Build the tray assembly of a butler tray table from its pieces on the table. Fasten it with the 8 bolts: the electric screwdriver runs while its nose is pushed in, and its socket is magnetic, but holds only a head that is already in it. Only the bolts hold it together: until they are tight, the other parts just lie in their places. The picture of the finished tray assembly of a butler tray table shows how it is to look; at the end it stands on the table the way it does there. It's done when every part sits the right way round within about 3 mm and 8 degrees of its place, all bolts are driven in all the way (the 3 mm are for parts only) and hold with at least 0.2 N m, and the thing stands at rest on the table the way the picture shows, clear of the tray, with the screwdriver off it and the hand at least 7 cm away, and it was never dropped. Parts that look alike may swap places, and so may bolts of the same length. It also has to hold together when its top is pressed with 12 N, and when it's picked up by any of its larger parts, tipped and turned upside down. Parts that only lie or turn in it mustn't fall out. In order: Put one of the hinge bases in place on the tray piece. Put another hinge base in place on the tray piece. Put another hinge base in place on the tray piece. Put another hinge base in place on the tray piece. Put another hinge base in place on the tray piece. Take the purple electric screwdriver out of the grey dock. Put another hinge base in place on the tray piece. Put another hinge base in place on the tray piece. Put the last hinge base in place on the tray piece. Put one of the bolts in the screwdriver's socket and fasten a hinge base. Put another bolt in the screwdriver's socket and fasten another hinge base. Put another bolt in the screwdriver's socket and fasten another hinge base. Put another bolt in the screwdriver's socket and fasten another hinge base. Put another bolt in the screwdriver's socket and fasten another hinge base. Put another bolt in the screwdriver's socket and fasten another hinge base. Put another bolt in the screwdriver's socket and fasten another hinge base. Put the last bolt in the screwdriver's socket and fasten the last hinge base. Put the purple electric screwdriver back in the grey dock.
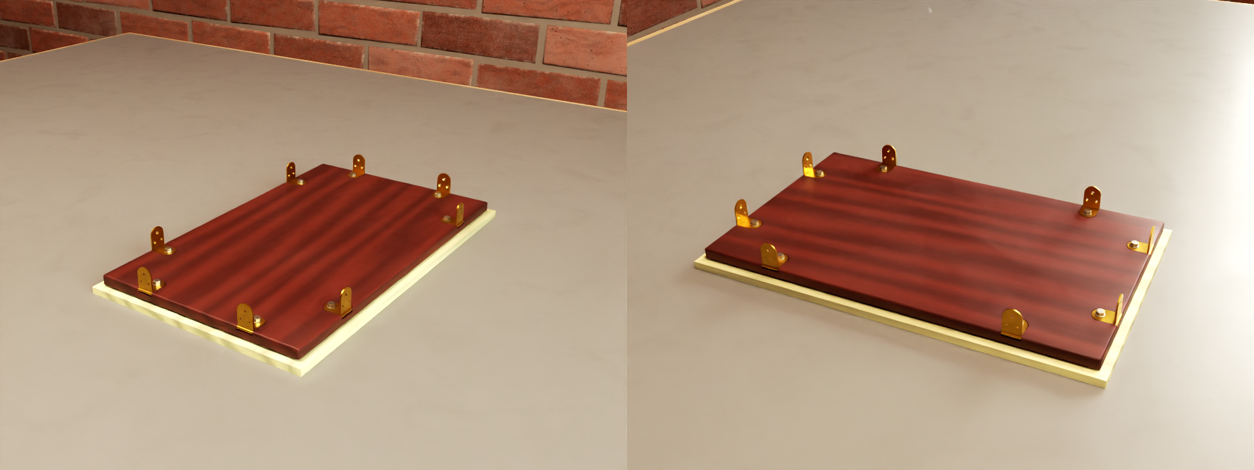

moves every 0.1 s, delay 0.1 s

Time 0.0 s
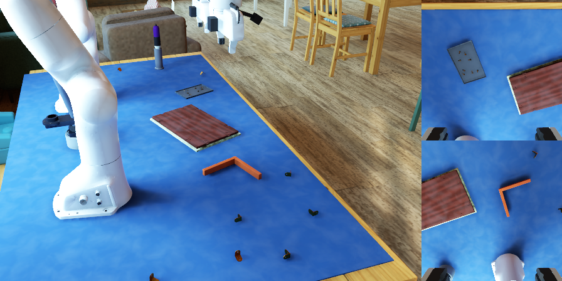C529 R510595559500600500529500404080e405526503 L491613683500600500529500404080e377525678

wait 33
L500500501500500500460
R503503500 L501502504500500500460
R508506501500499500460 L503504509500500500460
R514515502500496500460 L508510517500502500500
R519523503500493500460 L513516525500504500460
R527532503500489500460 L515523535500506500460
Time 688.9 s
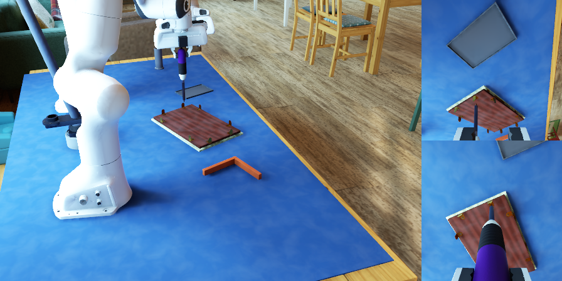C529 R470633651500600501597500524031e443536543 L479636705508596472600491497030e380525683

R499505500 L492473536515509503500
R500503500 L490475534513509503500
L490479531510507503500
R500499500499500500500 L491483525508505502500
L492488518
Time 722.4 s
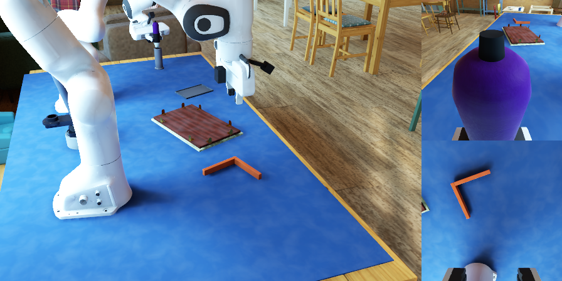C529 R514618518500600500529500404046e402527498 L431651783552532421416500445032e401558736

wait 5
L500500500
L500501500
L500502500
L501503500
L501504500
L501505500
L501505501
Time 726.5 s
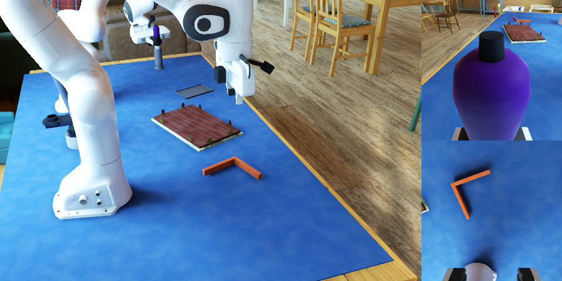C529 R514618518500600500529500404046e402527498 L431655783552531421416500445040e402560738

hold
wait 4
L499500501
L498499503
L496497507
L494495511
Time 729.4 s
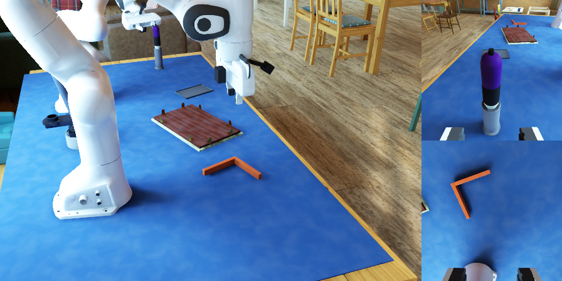C529 R514618518500600500529500404046e402527498 L419643802552532421416500445050e393566746

hold
hold
hold
hold
hold
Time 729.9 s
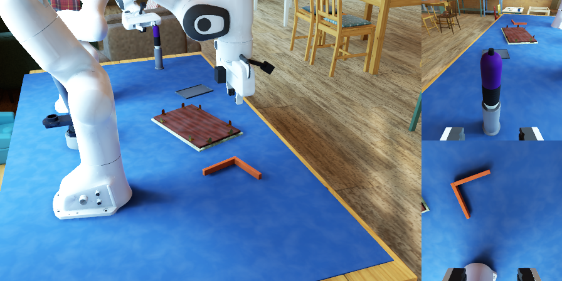C529 R514618518500600500529500404046e402527498 L419643802552532421416500445050e393566746

done
